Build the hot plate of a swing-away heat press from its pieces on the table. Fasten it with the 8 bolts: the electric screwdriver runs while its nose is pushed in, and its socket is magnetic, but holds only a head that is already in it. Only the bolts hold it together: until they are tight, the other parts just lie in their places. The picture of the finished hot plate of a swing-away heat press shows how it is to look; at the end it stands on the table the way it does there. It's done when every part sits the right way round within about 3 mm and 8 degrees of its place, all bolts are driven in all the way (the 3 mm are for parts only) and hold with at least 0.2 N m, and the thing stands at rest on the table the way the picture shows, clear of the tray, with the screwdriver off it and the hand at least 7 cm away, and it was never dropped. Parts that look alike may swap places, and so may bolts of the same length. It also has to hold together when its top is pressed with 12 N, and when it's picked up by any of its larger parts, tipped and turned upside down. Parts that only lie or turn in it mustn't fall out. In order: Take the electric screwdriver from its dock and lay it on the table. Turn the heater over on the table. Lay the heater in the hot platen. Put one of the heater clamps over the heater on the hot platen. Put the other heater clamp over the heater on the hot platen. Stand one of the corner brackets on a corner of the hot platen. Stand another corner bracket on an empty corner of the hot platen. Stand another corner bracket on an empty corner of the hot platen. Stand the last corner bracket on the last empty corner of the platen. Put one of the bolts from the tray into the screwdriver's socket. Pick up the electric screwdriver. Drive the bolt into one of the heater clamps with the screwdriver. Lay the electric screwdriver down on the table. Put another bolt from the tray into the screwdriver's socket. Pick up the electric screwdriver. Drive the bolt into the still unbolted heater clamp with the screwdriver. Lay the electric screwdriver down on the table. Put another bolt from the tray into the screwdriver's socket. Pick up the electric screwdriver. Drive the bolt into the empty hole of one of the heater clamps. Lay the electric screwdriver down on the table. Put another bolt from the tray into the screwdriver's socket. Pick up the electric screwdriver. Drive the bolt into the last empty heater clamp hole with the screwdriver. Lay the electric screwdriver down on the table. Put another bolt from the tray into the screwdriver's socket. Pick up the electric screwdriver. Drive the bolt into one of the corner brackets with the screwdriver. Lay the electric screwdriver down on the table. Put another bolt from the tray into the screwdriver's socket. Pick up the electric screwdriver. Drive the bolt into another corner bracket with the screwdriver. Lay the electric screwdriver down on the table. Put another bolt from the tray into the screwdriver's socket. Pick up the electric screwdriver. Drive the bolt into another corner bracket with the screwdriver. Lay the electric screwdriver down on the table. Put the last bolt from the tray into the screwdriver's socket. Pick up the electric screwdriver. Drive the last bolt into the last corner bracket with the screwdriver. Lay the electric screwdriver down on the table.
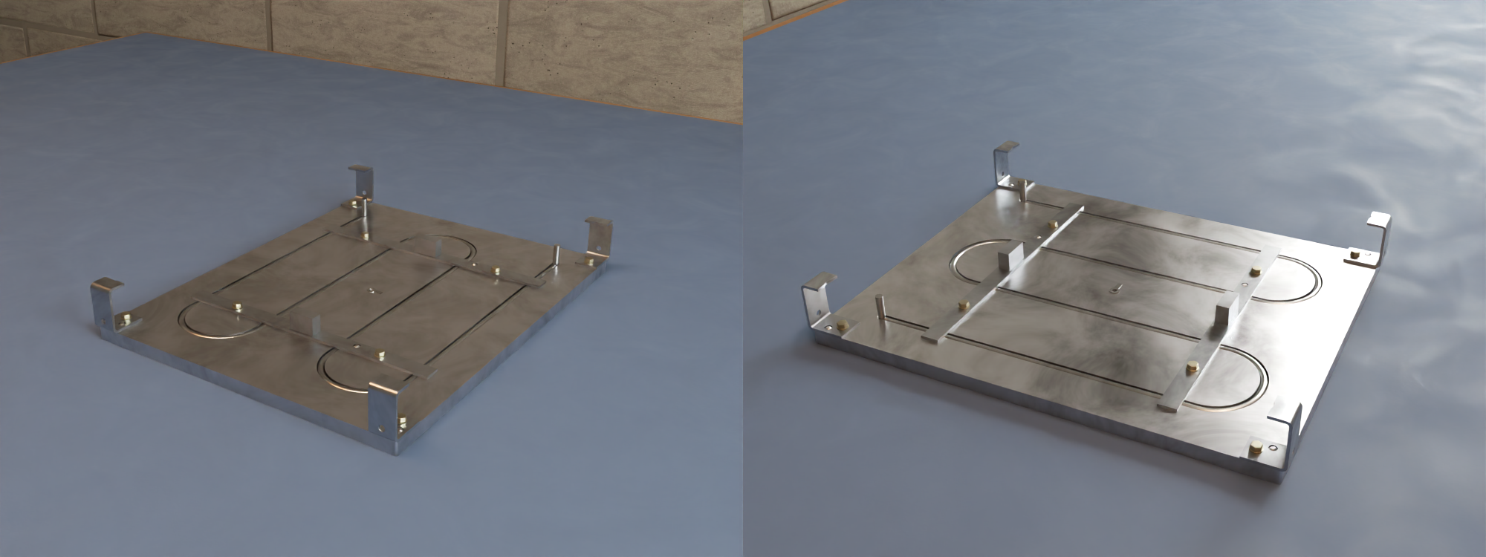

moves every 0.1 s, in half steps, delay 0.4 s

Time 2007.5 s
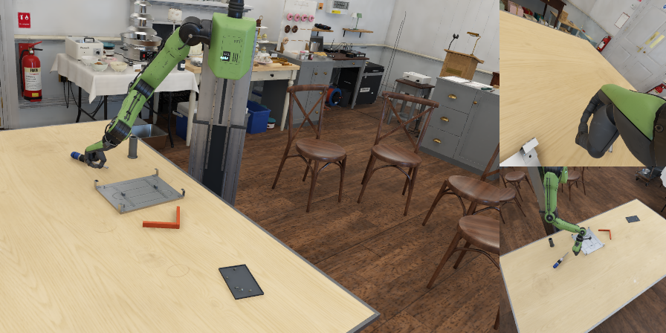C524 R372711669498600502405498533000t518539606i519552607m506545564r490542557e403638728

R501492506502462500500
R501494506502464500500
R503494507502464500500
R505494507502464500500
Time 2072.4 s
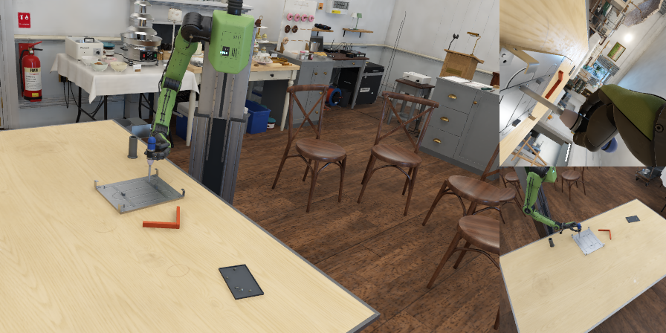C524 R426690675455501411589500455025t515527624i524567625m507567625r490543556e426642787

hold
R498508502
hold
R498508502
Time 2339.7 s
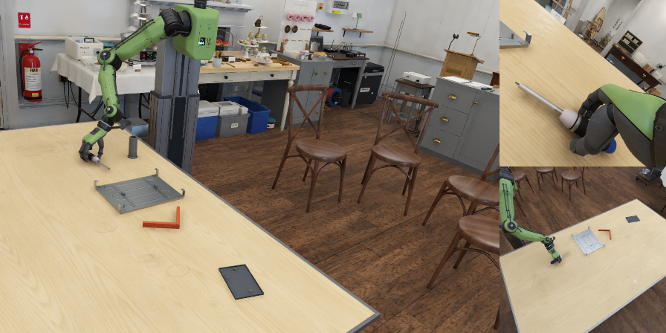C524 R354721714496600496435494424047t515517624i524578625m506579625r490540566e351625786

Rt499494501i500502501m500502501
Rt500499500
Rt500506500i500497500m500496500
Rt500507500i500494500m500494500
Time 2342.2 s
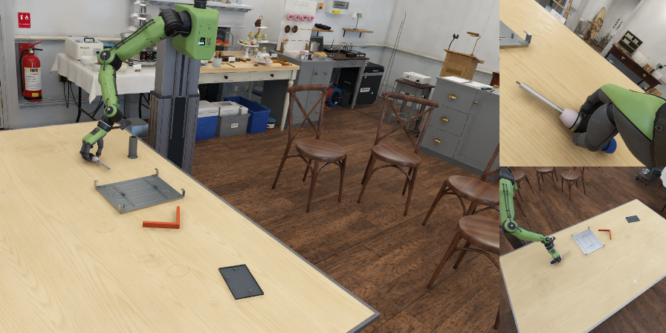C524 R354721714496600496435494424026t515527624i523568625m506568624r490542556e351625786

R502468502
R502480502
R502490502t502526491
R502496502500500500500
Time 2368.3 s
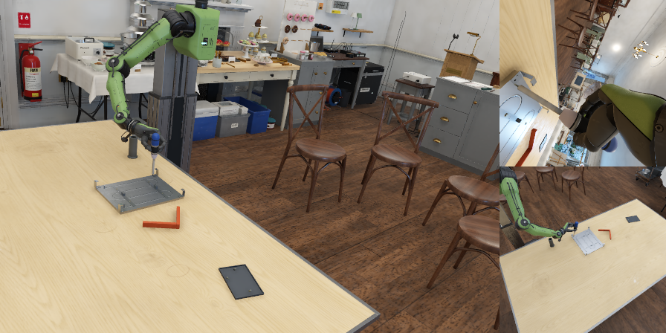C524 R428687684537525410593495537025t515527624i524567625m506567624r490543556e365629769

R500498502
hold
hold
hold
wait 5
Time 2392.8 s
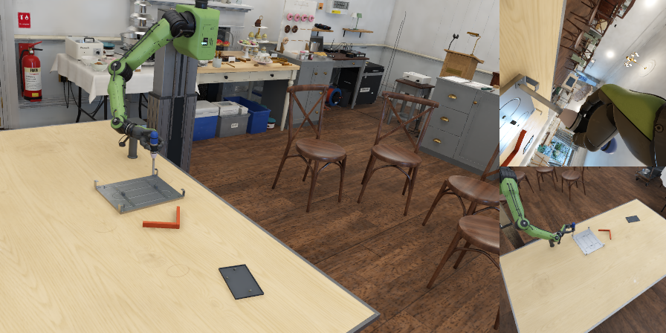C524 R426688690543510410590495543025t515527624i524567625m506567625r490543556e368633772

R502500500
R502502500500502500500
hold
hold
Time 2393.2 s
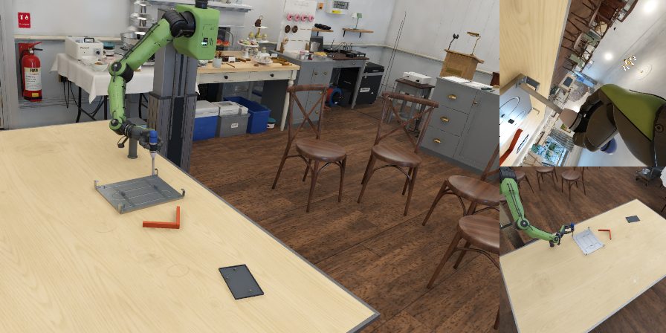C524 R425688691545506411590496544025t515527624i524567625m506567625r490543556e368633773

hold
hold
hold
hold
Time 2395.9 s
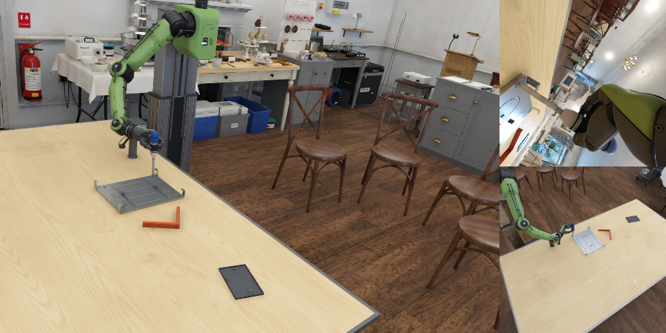C524 R426688691543505410590497543025t515527624i523567625m506567625r490543556e369634773

R498506500
R498506502500502500500
R498508502
R498506500
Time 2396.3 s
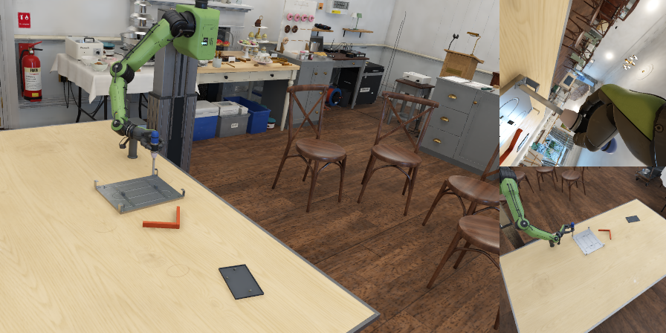C524 R426689691543505410590497543025t514527624i524566625m506566625r490543556e369635774

R496506499500502502500
Rt505537484
hold
R498506502
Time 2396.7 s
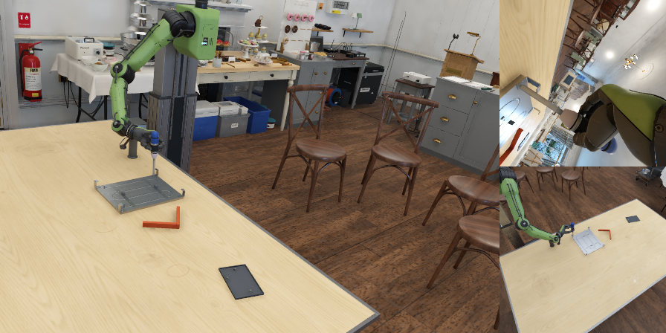C524 R427689691542505410591497542025t514527624i524566625m506566625r490543556e370635774

hold
R496506501502502502500
R496508501
hold
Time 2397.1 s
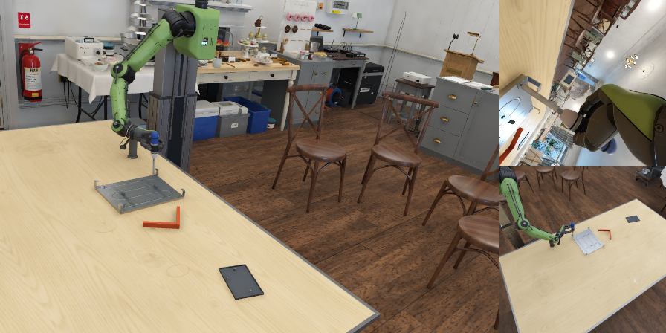C524 R427689691542504409591497542025t515527624i524566625m506566624r490543556e370636774

hold
hold
hold
hold
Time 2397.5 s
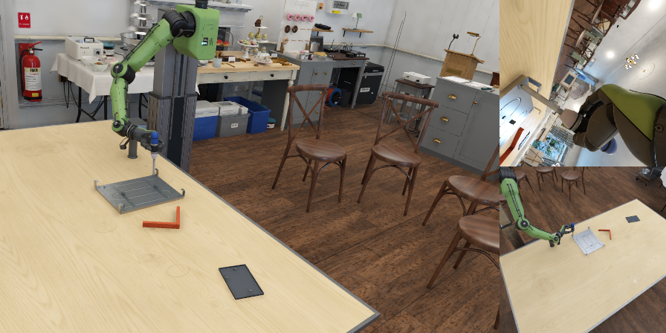C524 R427690691542505409591497542025t515527624i524566625m506566624r490543556e370636774

R496508501
hold
hold
hold
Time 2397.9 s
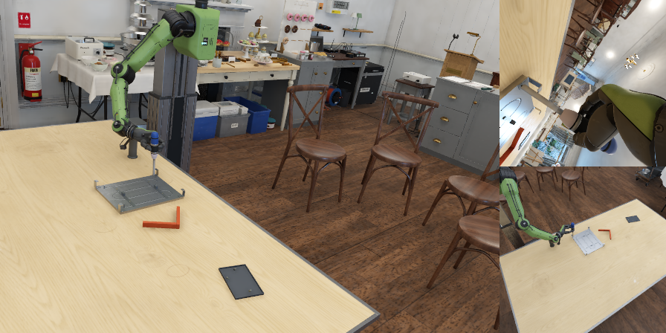C524 R427690691542505409591497542025t515527624i524566625m506566624r490543556e370636774

R498508500
hold
R498508500502502502500
Rt506538484
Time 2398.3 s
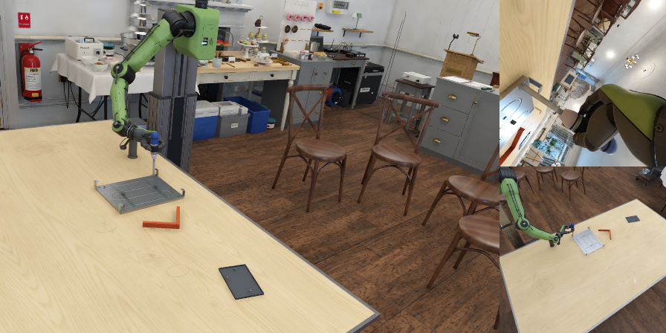C524 R426690691542505409591497541025t515527624i524566625m506566624r490543556e371636774

hold
hold
hold
R496506501500502500500
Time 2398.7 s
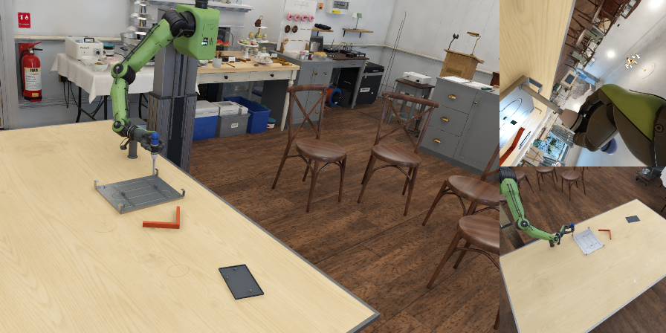C524 R427690691541505409591497541025t515527624i524566625m506566624r490543556e371636774

R496508501
hold
hold
Ri498484494m499489495
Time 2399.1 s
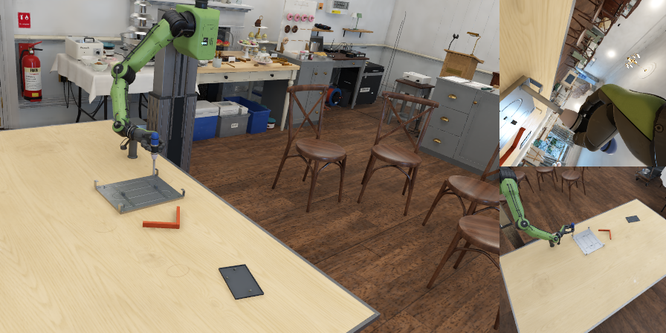C524 R427690691541505409591497541025t515527624i524566625m506566624r490543556e371636774

R497504504
Rm500489495
Ri497484494
hold
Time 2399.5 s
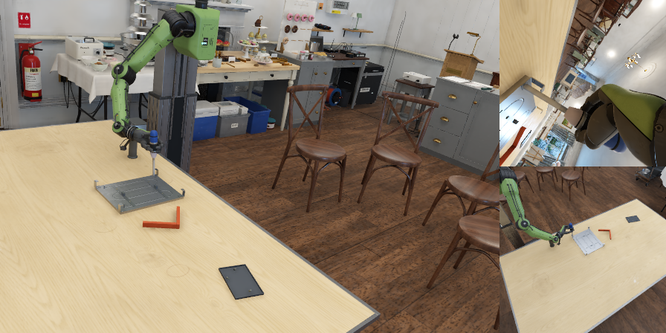C524 R426691691541504409591498541011t515534623i523561623m506559622r490544555e371636774

hold
R499504504
Rt506532485
hold
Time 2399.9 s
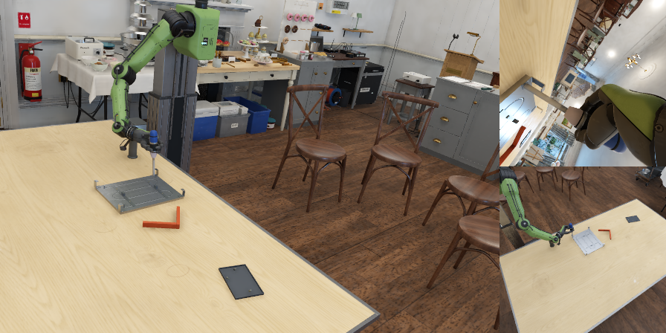C524 R426691691541504409591498540011t515534623i524561624m506558623r490544555e371637774

hold
Rm499489494
hold
hold
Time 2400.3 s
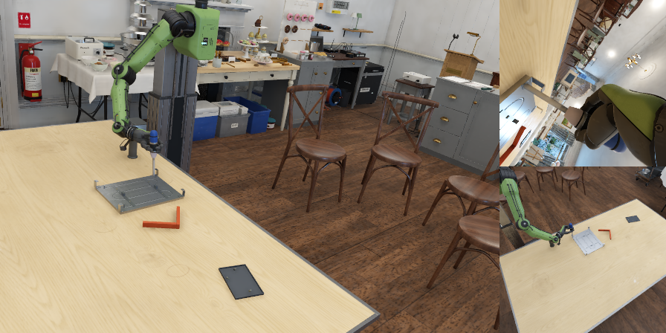C524 R426691691540504409591498540011t515534623i523561624m507558623r490544555e371637774

hold
Ri498485494
hold
hold
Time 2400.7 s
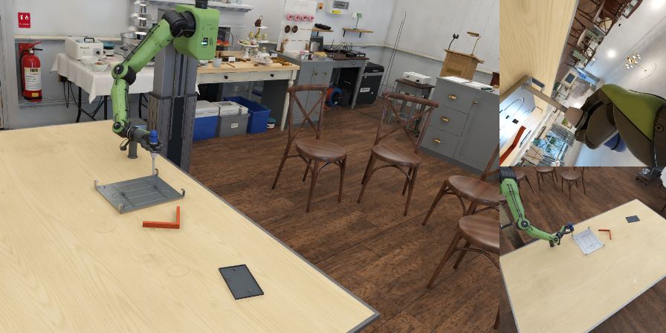C524 R426691691541504409591498540011t515534623i523560624m507558623r490544555e371637774

hold
hold
hold
hold
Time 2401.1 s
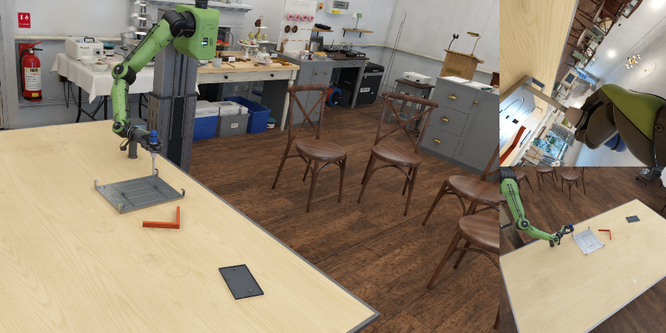C524 R426691691541504409591498540011t515534623i523560624m507558623r490543555e371637774

Rm499488494
hold
hold
hold
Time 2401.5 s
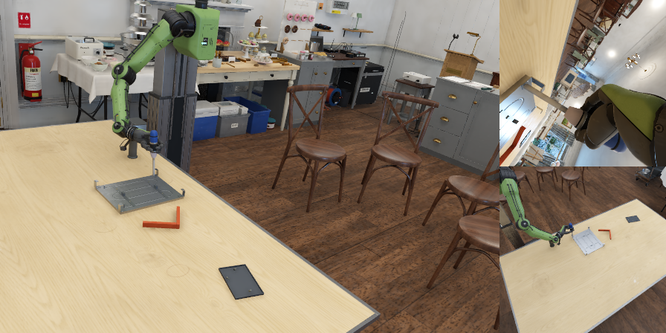C524 R426691691541504409591498540011t515534623i524560624m507558623r490544555e371637774

hold
Rt507532485
hold
hold
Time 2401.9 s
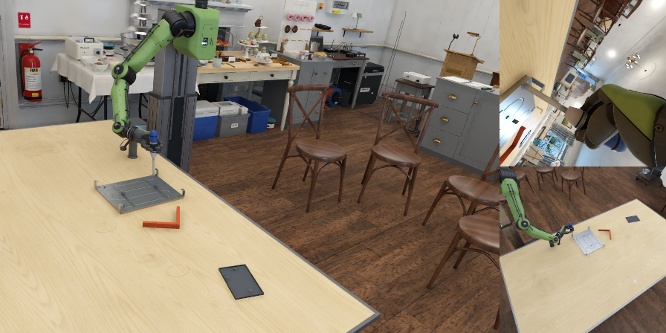C524 R426691691541504409591498540010t515534623i524560624m507557623r490543555e371637774

Rm498489493
hold
Ri497486495
R497506504504502501500
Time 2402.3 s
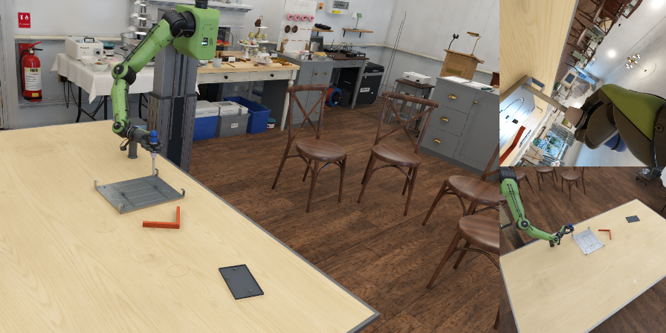C524 R426691691541503409591498540010t515534623i524560624m507557623r490543555e371637774

hold
hold
R500506502t506532485
hold
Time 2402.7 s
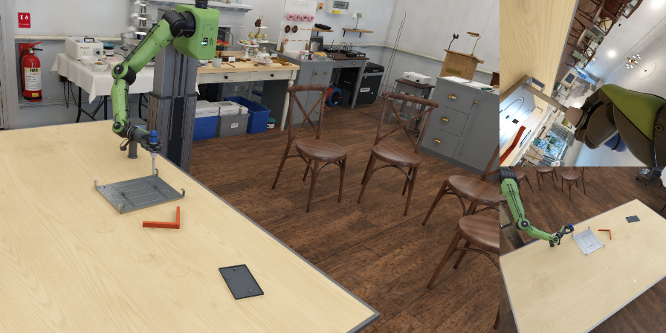C524 R426691691541504409591498540010t516534623i523560624m506557622r490543555e371637774

R499508504
hold
hold
hold
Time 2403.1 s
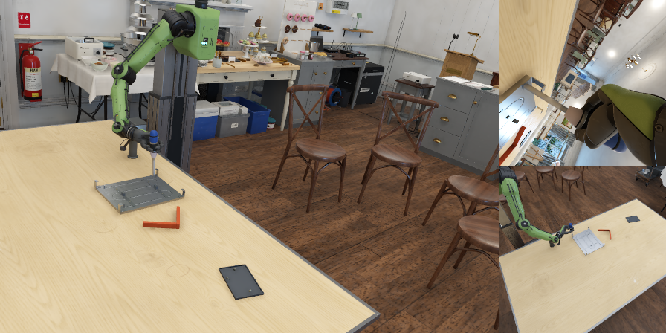C524 R426691691540504409591498540010t516534623i522560624m505557622r490543555e371637774

hold
Rt505531485m500488493
hold
hold
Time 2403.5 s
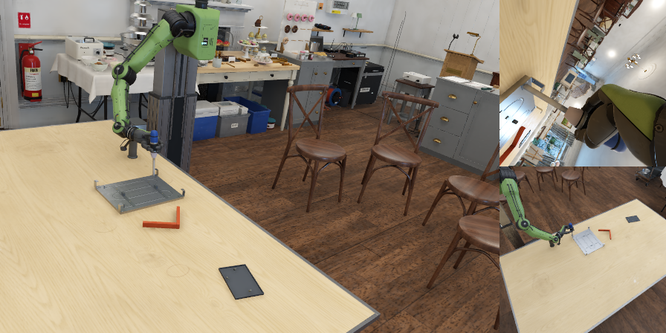C524 R427691691540503409591498540010t516534623i522560624m505557622r490543555e372637775

hold
hold
hold
hold
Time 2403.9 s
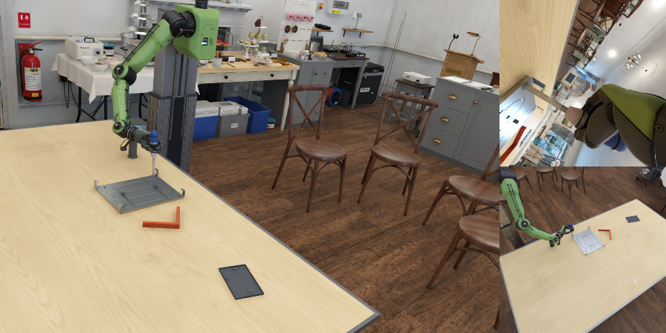C524 R426691691540503408592498540010t515534623i522560624m506557622r490543555e372637775

Ri499486495
hold
hold
hold
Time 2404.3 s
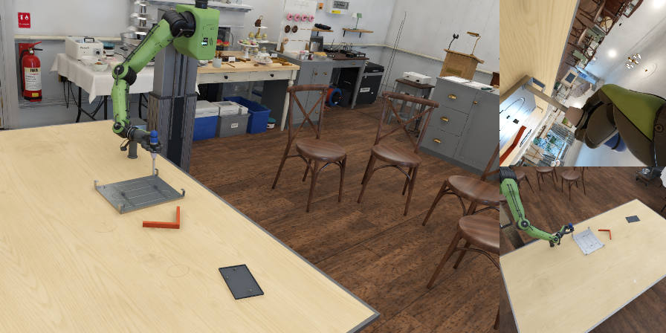C524 R427691691540503408592498540010t515534623i522560624m507557622r490543555e372637775

hold
hold
hold
hold
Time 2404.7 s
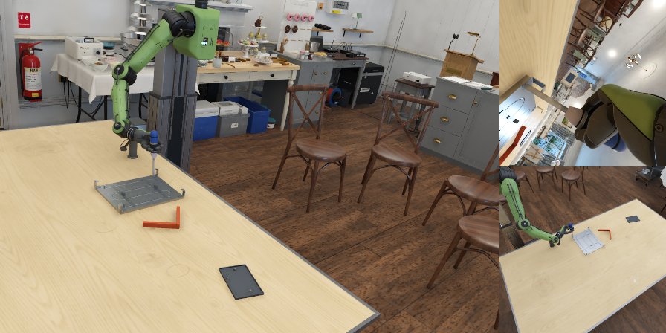C524 R427691691540503408592498540010t515534623i522560624m507557622r490543555e372637775

hold
hold
Rt504531486
Ri499487495
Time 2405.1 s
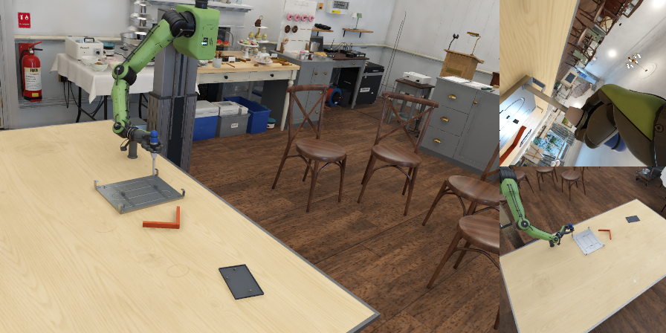C524 R427691691540503408592498540010t515534623i522560624m507557622r490543555e372637775

Rm498487492
hold
hold
Rm501489493
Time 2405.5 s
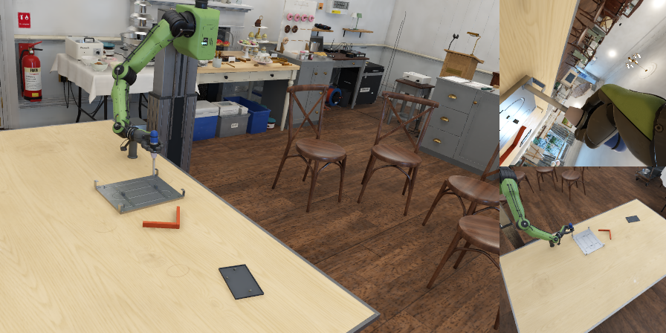C524 R427691691540503408592498540010t515534623i522560624m507557622r490543555e372637775

hold
hold
Rm501488493
hold
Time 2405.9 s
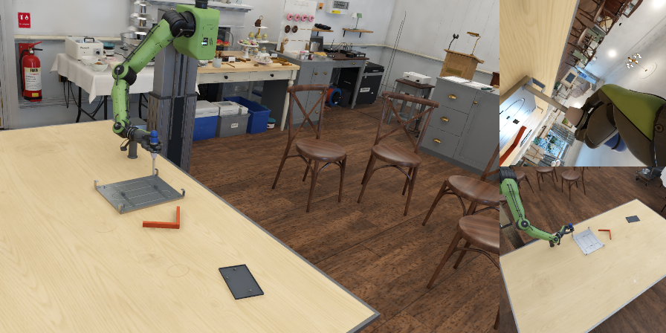C524 R427691691540503408592498540010t515534623i523560624m503557622r490543555e372637775

hold
hold
hold
hold
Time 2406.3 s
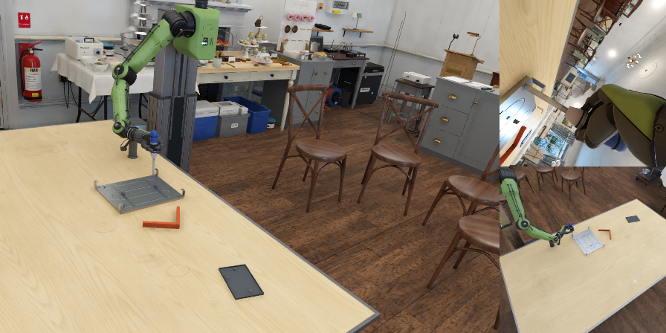C524 R427691691540504408592498540010t515534623i523560624m505557622r490543555e372637775

hold
hold
Rm500488492
hold
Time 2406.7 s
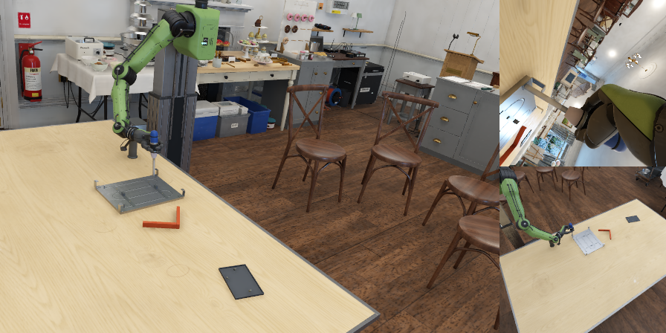C524 R427691691540503408592498540010t515534623i523560624m505557622r490543555e372637775

hold
Rt504531486m499487492
hold
hold
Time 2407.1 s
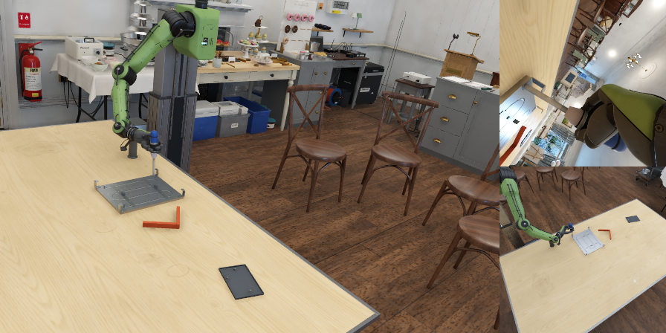C524 R427691691540503408592498540010t515534623i523560624m505557622r490543555e372637775

hold
hold
hold
hold
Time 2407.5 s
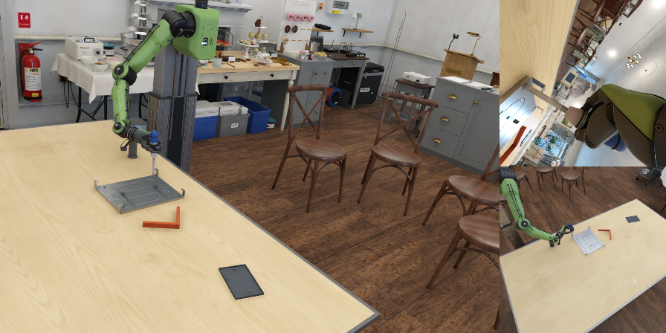C524 R427691691540503408592498540010t515534623i523560624m504557622r490543555e372637775

hold
Rt503531486m501488492
hold
hold
hold
hold
Rm500487492
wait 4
R498506502504502501500t503530486
hold
R497506504
hold
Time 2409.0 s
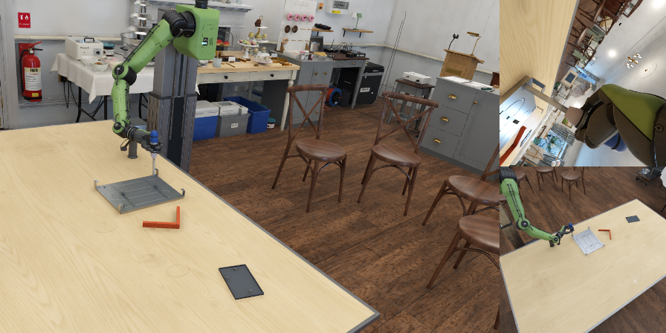C524 R427691691540503408592498540010t515534623i523560624m505557622r490543555e372637775

hold
hold
hold
hold
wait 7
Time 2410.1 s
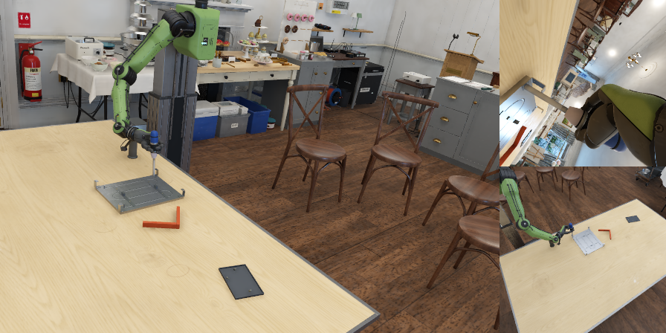C524 R427691691540504408592498540009t515534623i523560624m505557622r490543555e372637775

Rm500487491
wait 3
Rm502487492
hold
hold
Rm499487491
hold
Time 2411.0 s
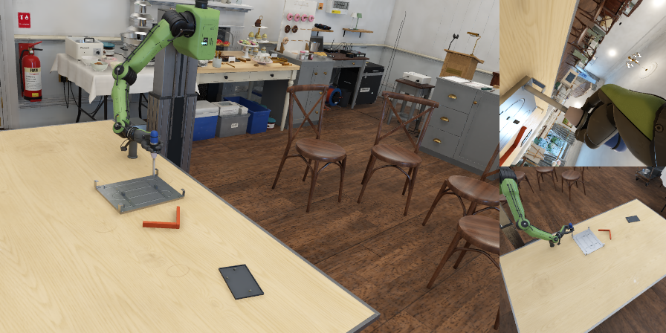C524 R427691691540504408592498540009t515534623i523560624m503557622r490544555e372637775

hold
hold
hold
hold
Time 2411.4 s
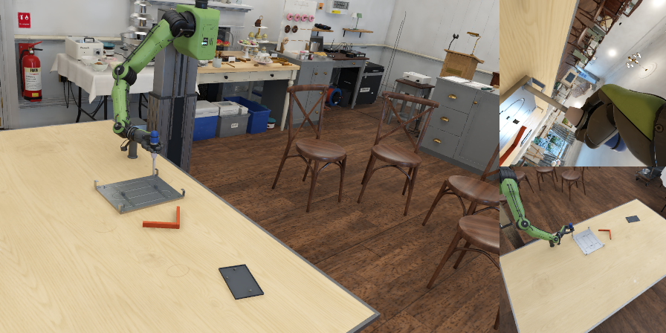C524 R427691691540503408592498540009t515534623i523560624m506557622r490544555e372637775

hold
Rt502530486
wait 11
Rm501486491
Rt502528487i499488495m501487491
R498500498t501526489i499489496m502488492
R501494492t502525490i499490497
R504494487t501524491i499491497m502489493
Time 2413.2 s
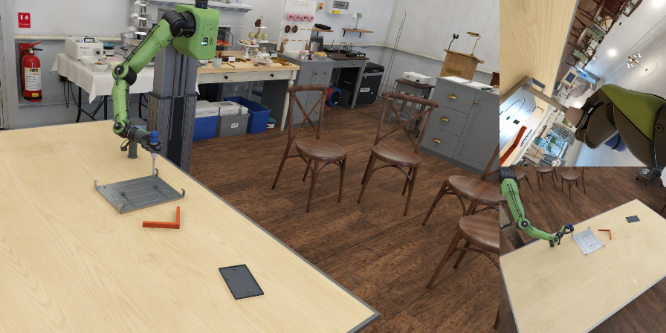C524 R427691691540504408592498540009t514534623i523560624m504557622r490544555e372637775

R507494485502504502500t501523491m500490493
R507494483t500522491
R507492485500504500500t500520492
R506490487i499492498
